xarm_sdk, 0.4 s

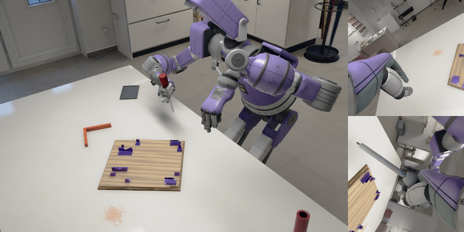R 411 -99 191, 71 62 -33, -65 76 3, 0, tips 35 64 102, 21 40 65, 5 40 64, -10 38 58. L 471 331 319, 0 0 -100, -97 -25 0, 5, tips 15 -32 124, 15 -62 125, 7 -44 74, -10 -41 66. Base. Camera 1052 1084 983, -43 -72 -55, -84 54 -6
right.set_servo_cartesian([410.6, -99.1, 191.2, 175.1, 70.5, -143.9])
right.set_gripper_position(0)
right.move_thumb(34.9, 64.4, 102.1)
right.move_index(20.6, 40.3, 64.8)
right.move_middle(5.2, 39.7, 64.5)
right.move_ring(-10.1, 37.5, 58.3)
left.set_servo_cartesian([470.8, 330.7, 319.0, 180.0, 0.1, -75.2])
left.set_gripper_position(48)
left.move_thumb(15.0, -32.3, 124.2)
left.move_index(15.4, -61.6, 125.1)
left.move_middle(6.7, -43.8, 74.0)
left.move_ring(-9.8, -40.5, 66.2)
base.move(0.0, 0.0, 0.0)

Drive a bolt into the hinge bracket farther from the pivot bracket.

right.set_servo_cartesian([407.7, -1.8, 197.3, 180.1, 80.3, -108.1])
right.move_thumb(34.5, 64.5, 102.0)
right.move_index(21.3, 46.4, 57.9)
right.move_middle(4.9, 47.6, 59.4)
right.move_ring(-10.4, 42.6, 54.2)
left.set_servo_cartesian([470.8, 330.6, 319.1, 180.0, 0.0, -75.3])
left.move_thumb(15.2, -31.6, 124.1)
left.move_middle(6.7, -43.7, 74.0)
left.move_ring(-9.8, -40.6, 65.7)
base.move(-0.1, 0.1, 0.0)
